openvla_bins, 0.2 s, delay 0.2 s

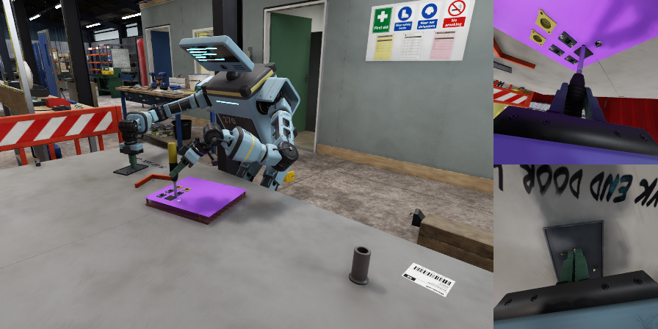R -588 8 1556, 0 95 32, 94 11 -33, 2. L -271 29 1117, -72 66 20, 3 32 -95, 30. Base. Camera 523, 0 -95 -32

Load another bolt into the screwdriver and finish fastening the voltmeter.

128 128 128 128 128 128 0 128 128 128 128 128 128 1 128 128 128
